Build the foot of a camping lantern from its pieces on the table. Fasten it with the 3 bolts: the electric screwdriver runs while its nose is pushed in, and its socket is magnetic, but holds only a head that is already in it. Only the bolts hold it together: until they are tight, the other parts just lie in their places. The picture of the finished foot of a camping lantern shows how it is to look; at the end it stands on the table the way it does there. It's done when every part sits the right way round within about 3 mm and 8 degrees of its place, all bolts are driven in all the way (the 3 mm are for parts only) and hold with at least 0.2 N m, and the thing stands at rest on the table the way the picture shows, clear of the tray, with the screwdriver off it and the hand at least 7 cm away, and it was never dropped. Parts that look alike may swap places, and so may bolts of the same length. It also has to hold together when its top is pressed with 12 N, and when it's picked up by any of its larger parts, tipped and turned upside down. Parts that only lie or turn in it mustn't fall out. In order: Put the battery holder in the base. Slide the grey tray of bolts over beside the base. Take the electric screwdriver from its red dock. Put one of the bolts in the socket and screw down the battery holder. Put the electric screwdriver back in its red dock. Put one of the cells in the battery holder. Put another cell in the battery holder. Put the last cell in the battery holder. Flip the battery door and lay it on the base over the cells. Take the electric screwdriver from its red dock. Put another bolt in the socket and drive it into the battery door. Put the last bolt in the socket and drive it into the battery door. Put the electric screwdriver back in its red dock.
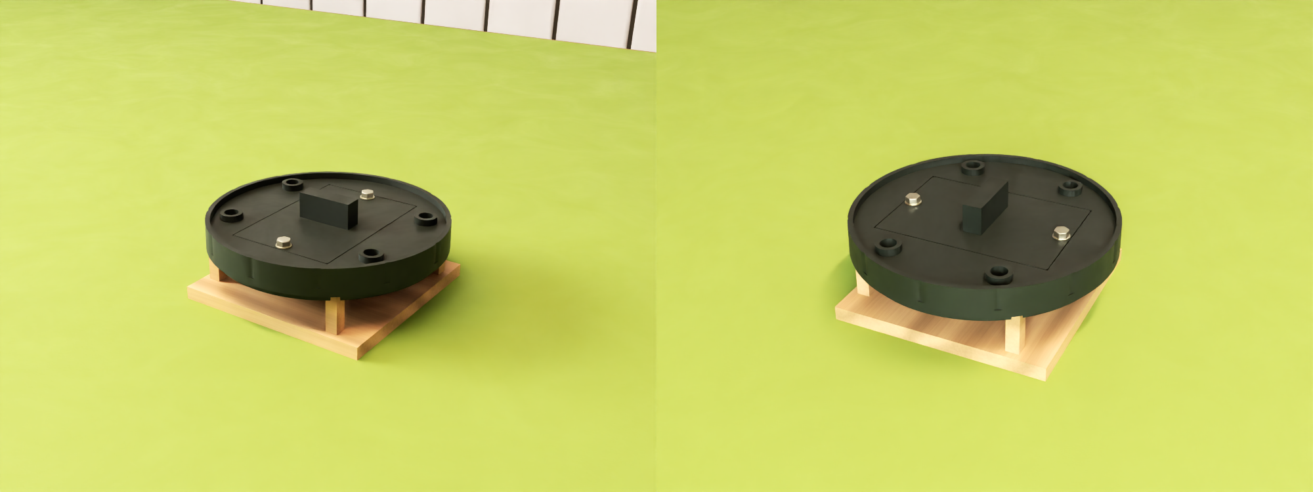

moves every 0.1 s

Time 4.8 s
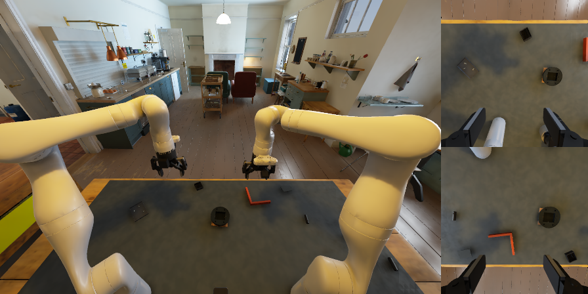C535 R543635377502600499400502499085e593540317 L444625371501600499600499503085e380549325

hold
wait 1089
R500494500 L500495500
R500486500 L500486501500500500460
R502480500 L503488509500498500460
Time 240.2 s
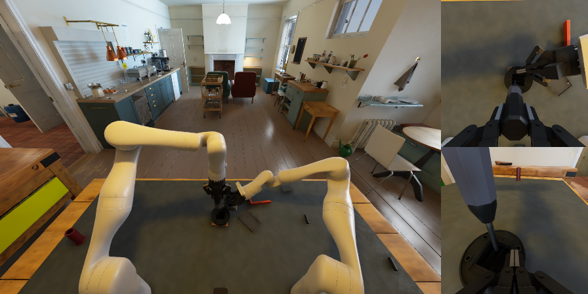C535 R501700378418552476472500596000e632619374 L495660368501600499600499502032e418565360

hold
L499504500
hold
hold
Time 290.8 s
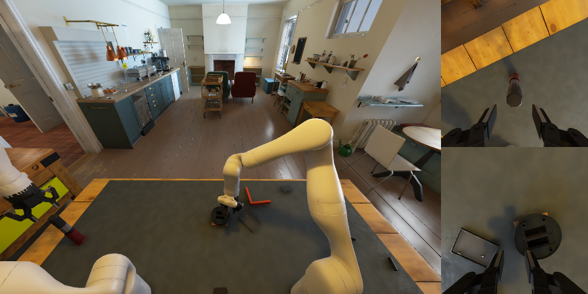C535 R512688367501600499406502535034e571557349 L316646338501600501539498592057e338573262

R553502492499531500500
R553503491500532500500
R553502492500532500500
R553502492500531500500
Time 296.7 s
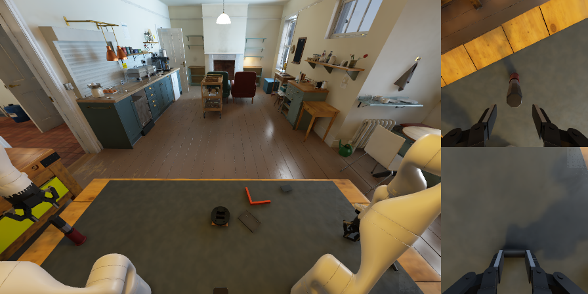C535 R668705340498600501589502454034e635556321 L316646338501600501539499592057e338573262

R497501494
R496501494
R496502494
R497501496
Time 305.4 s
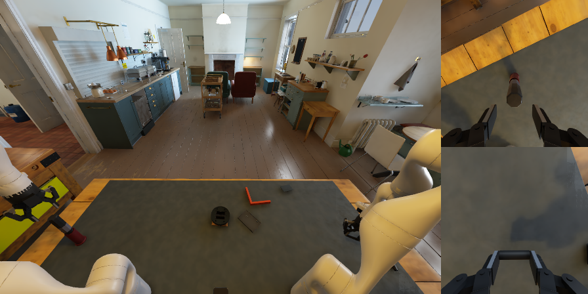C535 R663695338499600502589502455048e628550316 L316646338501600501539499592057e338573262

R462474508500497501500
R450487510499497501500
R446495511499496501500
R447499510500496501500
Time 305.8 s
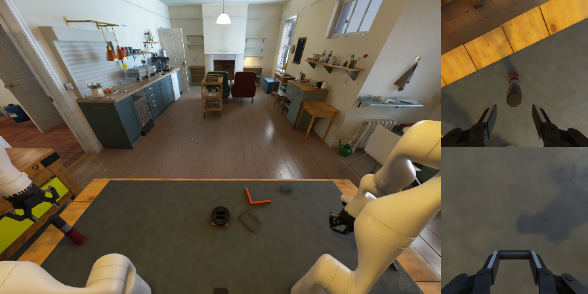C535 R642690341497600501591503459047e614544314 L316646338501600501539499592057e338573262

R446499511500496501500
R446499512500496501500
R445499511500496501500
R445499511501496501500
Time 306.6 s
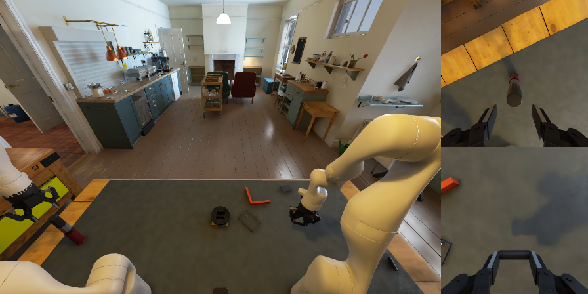C535 R597690351496600501595504470047e592539315 L316646338501600501539499592057e338573262

R446498511500496501500
R446498512500496501500
R446499512501496502500
R445499512501496502500
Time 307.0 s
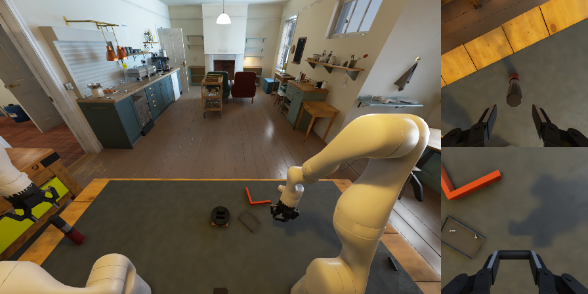C535 R574689355495600501597505475047e583539317 L316646338501600501539499592057e338573262

R446499512500497501500
R446499512500496501500
R446499511500496501500
R446499511501496501500
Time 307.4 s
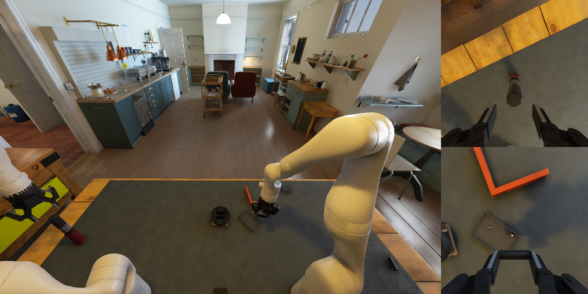C535 R551688360494600501598506480047e573541321 L316646338501600501539499592057e338573262

R446500511501496501500
R446499512500496501500
R446499512500496501500
R447499511500496501500
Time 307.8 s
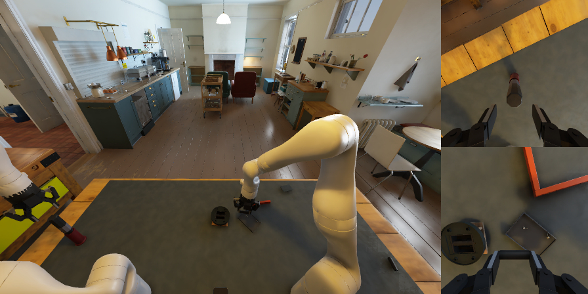C535 R528688365493600501599507486047e562545326 L316646338501600501539499592057e338573262

R446500510501496501500
R446500511501497501500
R449501510500497501500
R456505510500497501500
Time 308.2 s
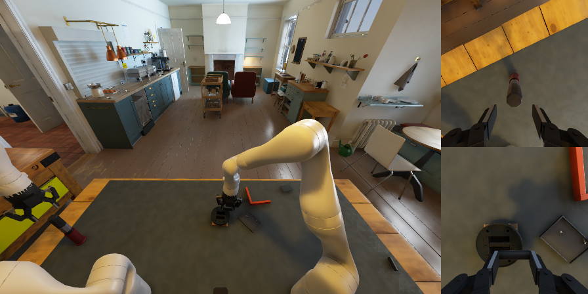C535 R506688369492600501599508491047e550550330 L316646338501600501539499592057e338573262

R467514507
R480520504501498501500
R492519503
R498512501
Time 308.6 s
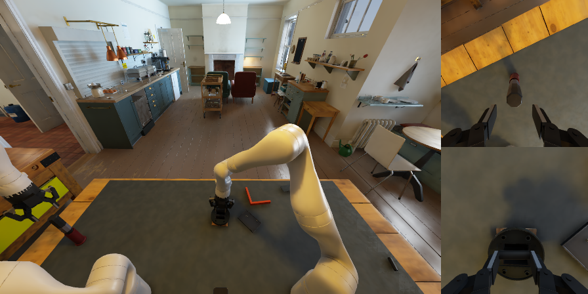C535 R499696371491600501599509493047e542556335 L316646338501600501539499592057e338573262

R501506500
hold
R500500500
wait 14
R500502500
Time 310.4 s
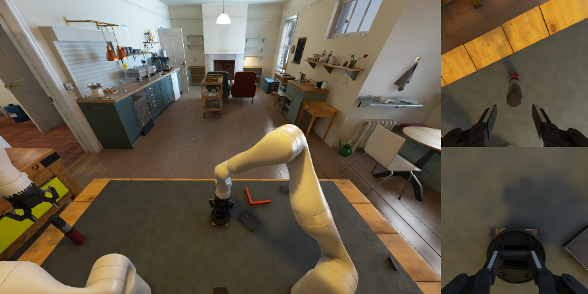C535 R499696371491600501599509493047e542556335 L316646338501600501539499592057e338573262

R500503500
R501505500
R501504500
R501504499
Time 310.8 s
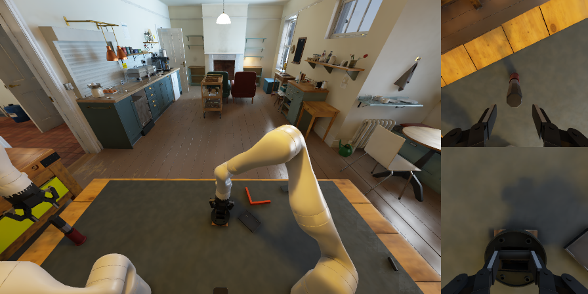C535 R499698371491600501599509493047e541557336 L316646338501600501539499592057e338573262

R500503500
R499503500
R499502500
R500501500500500498500
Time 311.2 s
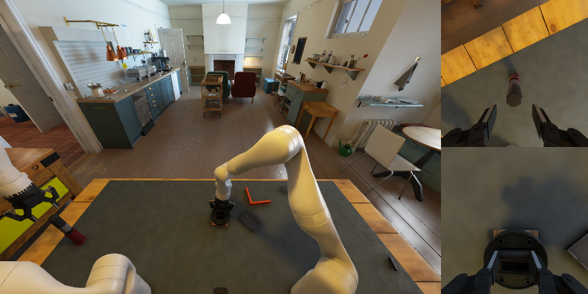C535 R499699371491600501599509493047e541558337 L316646338501600501539499592057e338573262

R501502500500500496500
R501502500500500495500
R500502501499500495500
R500502500
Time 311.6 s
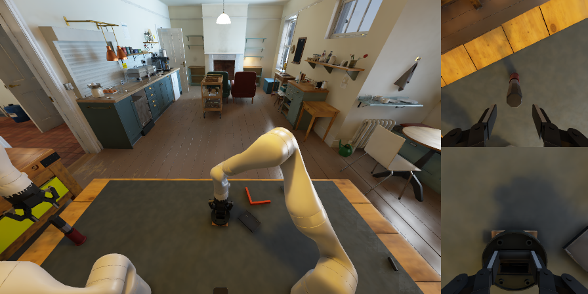C535 R499700371498600500600502493047e537559336 L316646338501600501539499592057e338573262

R501503500
R500503500
hold
R500501500
R500501500500500500514
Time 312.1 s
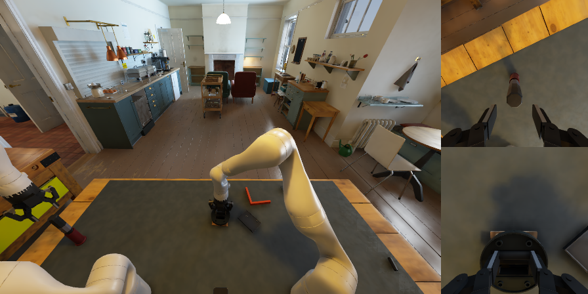C535 R499701371498600500600502493047e536560336 L316646338501600501539499592057e338573262

R500501500500500500507
hold
hold
hold
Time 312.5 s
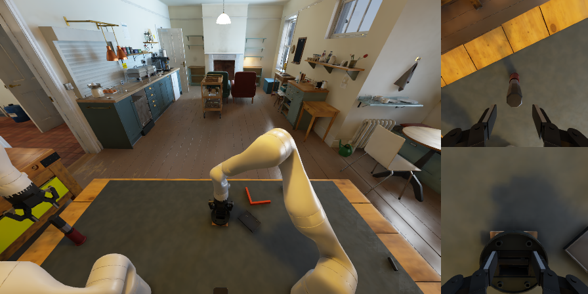C535 R499701371498600500600502493055e536560336 L316646338501600501539499592057e338573262

hold
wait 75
R500493500
R500484500500500500480
R502471500
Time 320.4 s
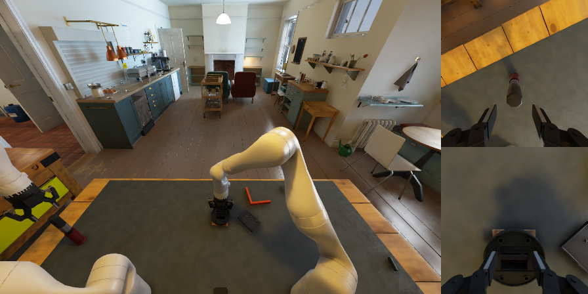C535 R499698371498600501600502493055e537558335 L316646338501600501539499592057e338573262

R509465498500499500500
R525472497500495500500
R542488494500492499500
R553499494499491499500
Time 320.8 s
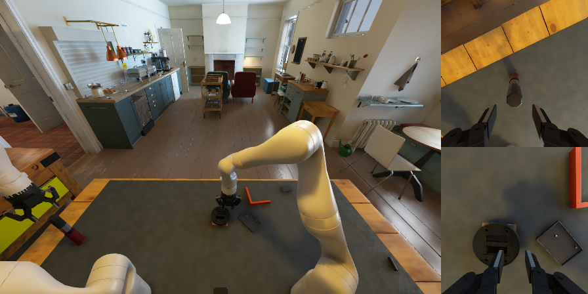C535 R512687369499600501600501501035e547551330 L316646338501600501539499592057e338573262

R552500494500490500500
R554502494500490500500
R553502493499490500500
R554501494499490500500
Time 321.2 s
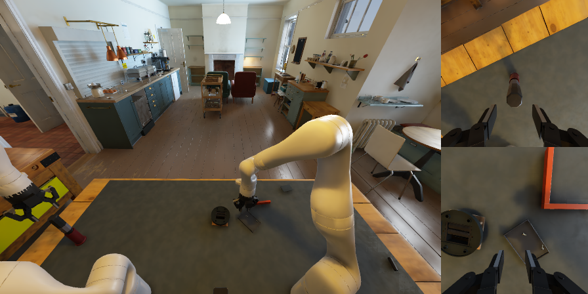C535 R534688367498600500599502516035e561546328 L316646338501600501539498592057e338573262

R553501494500490500500
R553502494500490500500
R553502493500490500500
R552502492500491500500
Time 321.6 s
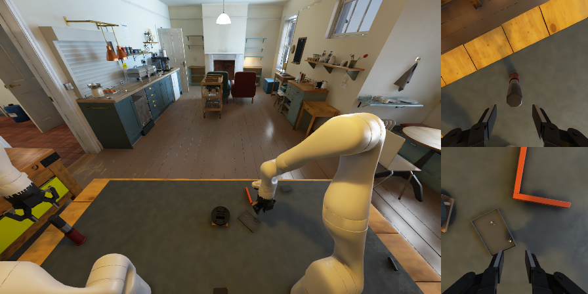C535 R557689364498600500595502531035e574543325 L316646338501600501539498592057e338573262

R550502491500491500500
R549502491500491499500
R548502491500491499500
R546501491500491500500
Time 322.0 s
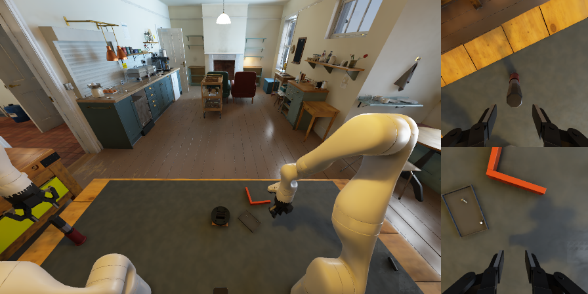C535 R578689360498600500590502544035e585541322 L316646338501600501539498592057e338573262

R545500491500491500500
R545501490500492499500
R545502489500492499500
R545502487499491500500
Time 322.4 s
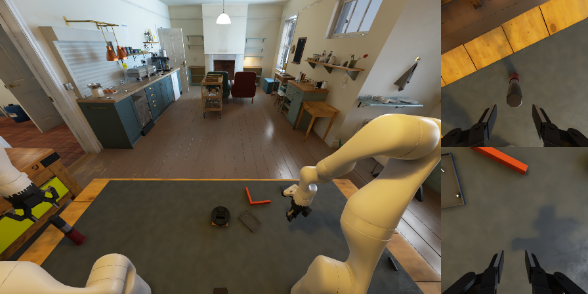C535 R597690356498600499584502555035e595541318 L316646338501600501539498592057e338573262

R544501487500491500500
R544501486500492500500
R544501485500492499500
R544502485500491499500
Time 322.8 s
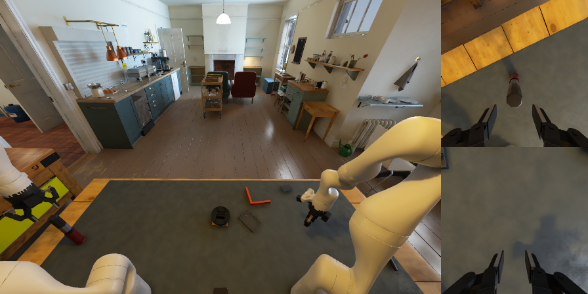C535 R613690351498600499577502564035e605541313 L316646338501600501539498592057e338573262

R545502484500491499500
R545502483499492500500
R545502482499491500500
R546502481500491500500
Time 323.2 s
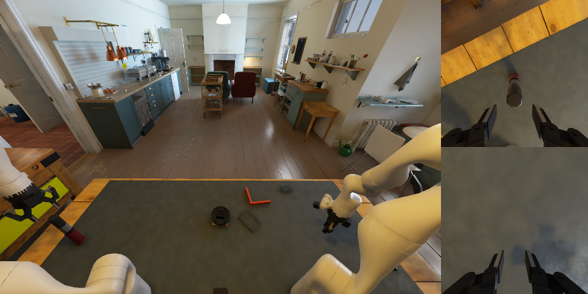C535 R635691343498600499566502575035e615542308 L316646338501600501539498592057e338573262

R546501479500491499500
R547501478500491499500
R546502477500490500500
R547502476500490500500
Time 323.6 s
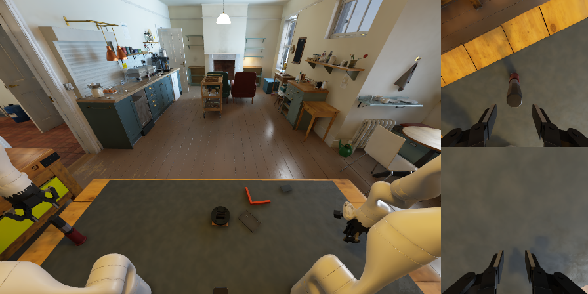C535 R655692333498600499555502584034e626545301 L316646338501600501539498592057e338573262

R548502476499490499500
R548502476499491499500
R548503477500491500500
R548502477500490500500
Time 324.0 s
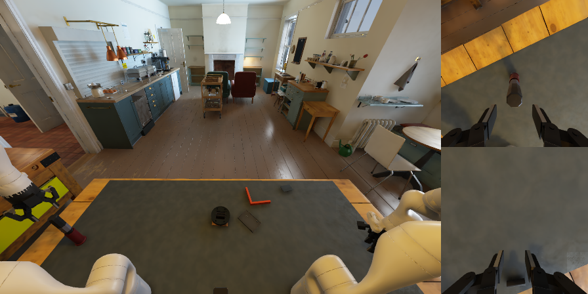C535 R676693324498600499542502591035e636550292 L316646338501600501539498592057e338573262

R547502476500490500500
R545503478500491500500
R542507478499492499500
R532513485499494499500
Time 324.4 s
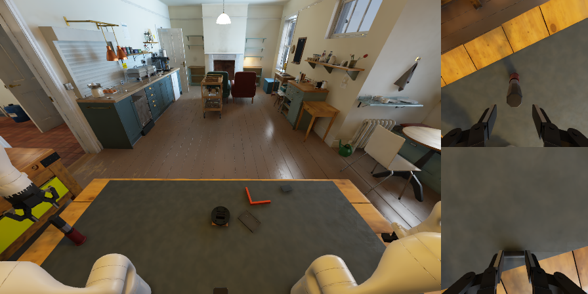C535 R694695314499600498530502595035e647557284 L316646338501600501539498592057e338573262

R520520490500496500500
R509520496
R503514498
R500507501
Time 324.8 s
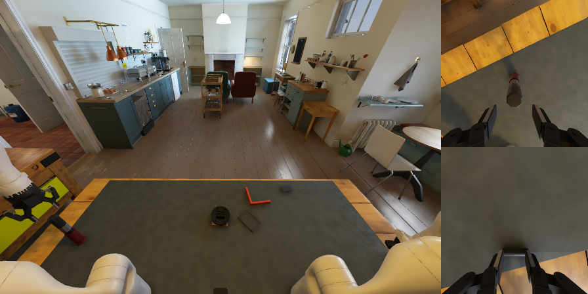C535 R698701313498600499528502596035e653562283 L316646338501600501539499592057e338573262

hold
hold
hold
hold
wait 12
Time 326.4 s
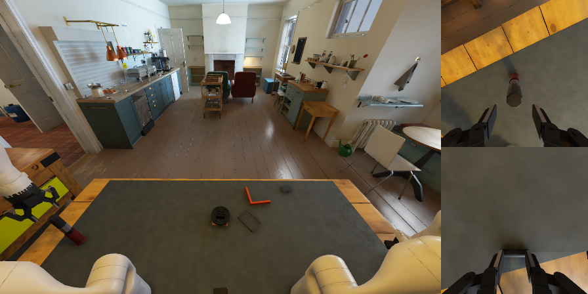C535 R698702313499600498528502596035e654562283 L316646338501600501539499592057e338573262

R503501499
R507502497
R510504495
R510504495500501500500
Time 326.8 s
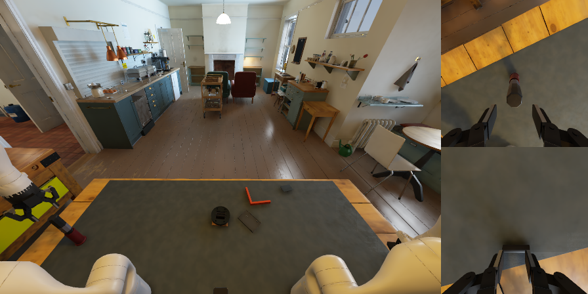C535 R701703311499600498528502596035e655564283 L316646338501600501539499592057e338573262

R507505496
R504504498
R501505500
R500504501
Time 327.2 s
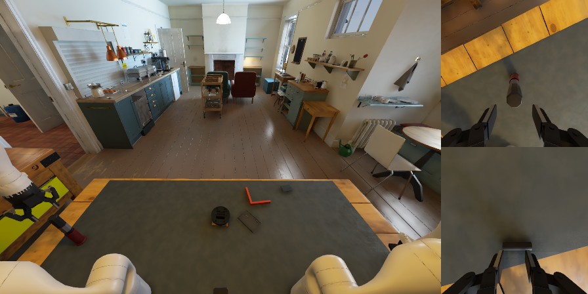C535 R702705311499600498529502596035e657566282 L316646338501600501539499592057e338573262

R498503501
R496501502
R493501502
R492501503
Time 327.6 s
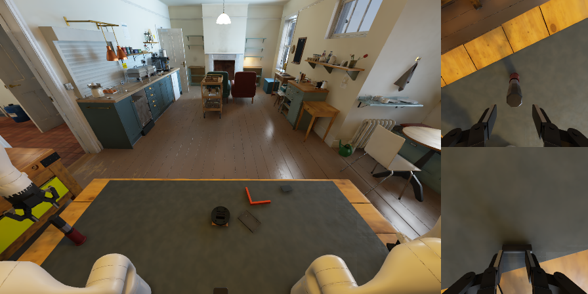C535 R701705311499600499529502596034e656565283 L316646338501600501539499592057e338573262

R492501503
R493501503
R493501502
R492501502
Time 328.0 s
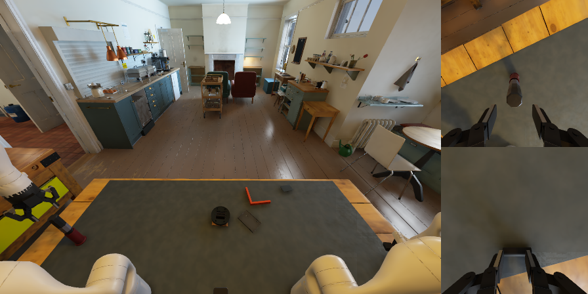C535 R697705312499600499529502596035e655564284 L316646338501600501539499592057e338573262

R492501503
R493501503
R493501503
R492501503
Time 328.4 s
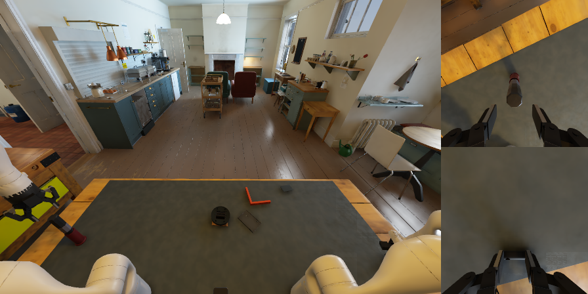C535 R695705313499600498529502596034e654563285 L316646338501600501539499592057e338573262

R493501503
R494502502
R495502502
R497502501500500500523
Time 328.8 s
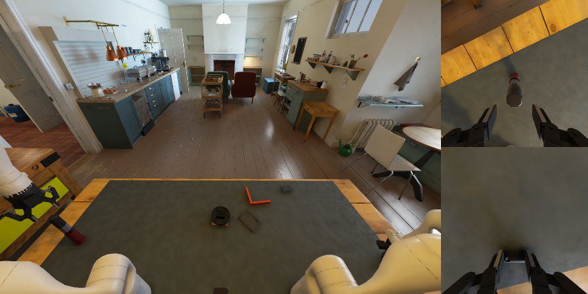C535 R692705314499600498529502596035e653562285 L316646338501600501539499592057e338573262

R500499500
R502494500
R505492499
R508492498
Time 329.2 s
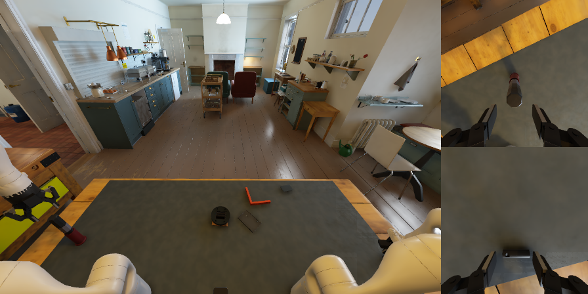C535 R693703314499600498529502596058e652561285 L316646338501600501539499592057e338573262

R506496497
hold
R501500500
hold
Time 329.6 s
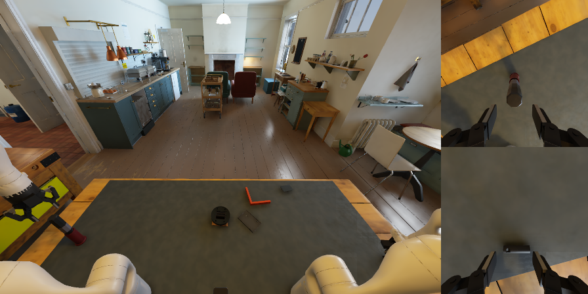C535 R695702313499600499529502596058e652561284 L316646338501600501539499592057e338573262

hold
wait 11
R500501500500500500477
R503503500
R505506501
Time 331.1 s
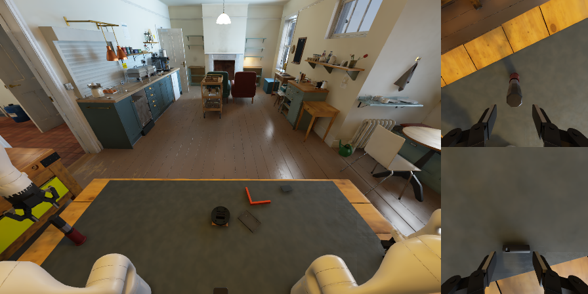C535 R695703313499600498529502596052e653562284 L316646338501600501539499592057e338573262

R505506501
R502505501
R501504500
R499504501
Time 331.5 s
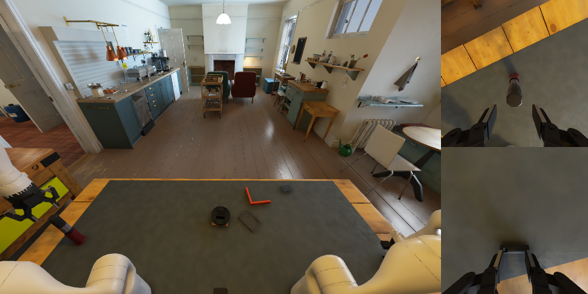C535 R696705314499600498529502596034e655563285 L316646338501600501539499592057e338573262

R497502501
R494502502
R493502502
R493501502
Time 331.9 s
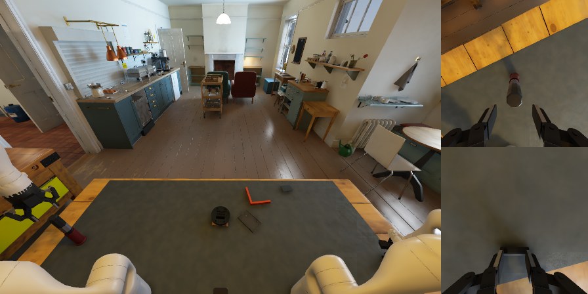C535 R694705314499600498529502596035e654563285 L316646338501600501539499592057e338573262

R492501503
R492501503
R493501503
R494502502
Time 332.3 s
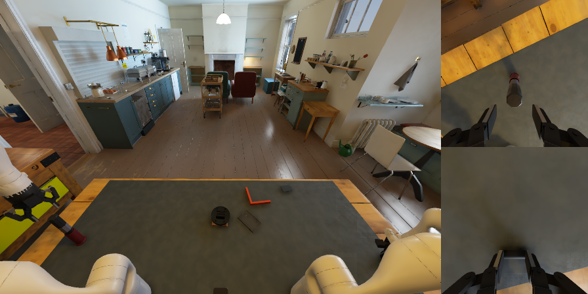C535 R692705315499600498529502596035e653562286 L316646338501600501539499592057e338573262

R496502501
R498501501500500500523
R499497500
R500494500
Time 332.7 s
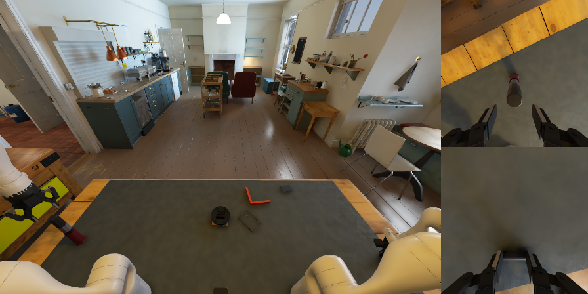C535 R691705315499600498529502596049e652561287 L316646338501600501539499592057e338573262

R504492499
R505493498
R504495498
R502498500
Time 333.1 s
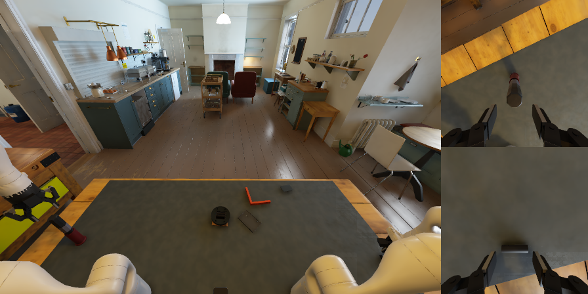C535 R692702315499600498529502596058e651560285 L316646338501600501539499592057e338573262

hold
hold
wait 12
R500501500501500503500
R501503500502500508500
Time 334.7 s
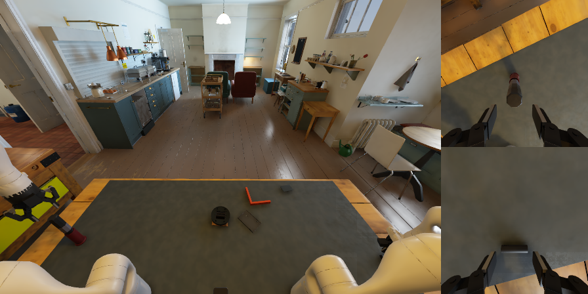C535 R692702315498600499528502596058e652561285 L316646338501600501539499592057e338573262

R501506499503500511500
R501506500503500510500
R501506500502500507500
R501505501502500504500
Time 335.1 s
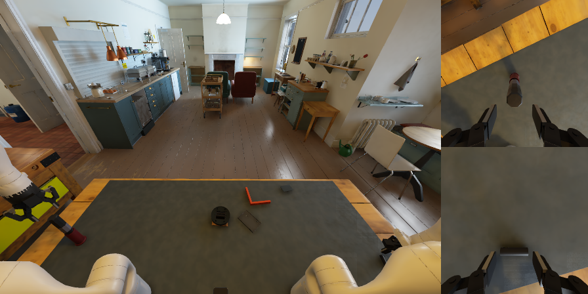C535 R693704315485599502528502596058e659568280 L316646338501600501539499592057e338573262

R500505500501500502500
R499504499
R499503500
R500503500
